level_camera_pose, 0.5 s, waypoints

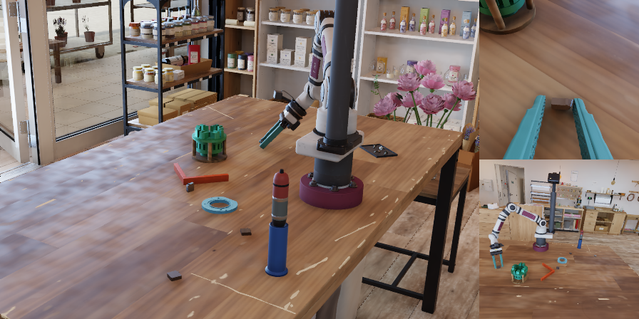R 96 649 2019, -66 75 -1, 0 1 100, 34. Camera 665, 1 33 94, 100 -3 0
R524662755434575499500501600034

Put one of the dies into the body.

R524662755443582499499500600001
